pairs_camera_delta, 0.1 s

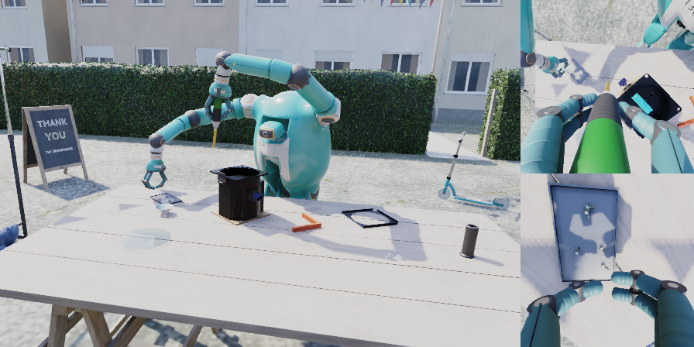R -510 74 1745, -10 98 20, -67 8 -74, 10, tips 0 -14 129, 12 13 131, -12 13 130. L -184 -243 1543, -18 88 44, 98 22 -5, 26, tips 0 22 144, 12 -21 146, -12 -22 146. Base. Camera 587, 3 -97 -26

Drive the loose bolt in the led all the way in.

R: position x=-2 y=+23 z=+6 rotation rx=-0.4 ry=+1.4 rz=+0.9 index index_x=+0 index_y=+0 index_z=+0 middle middle_x=+0 middle_y=+0 middle_z=+0 | L: position x=+1 y=-2 z=+0 rotation rx=+0.0 ry=+0.0 rz=+0.1 grip=-15 thumb thumb_x=+0 thumb_y=-19 thumb_z=-8 index index_x=+0 index_y=+15 index_z=-5 middle middle_x=+0 middle_y=+17 middle_z=-6 | base forward=+0 left=+0 turn_left=+0.0
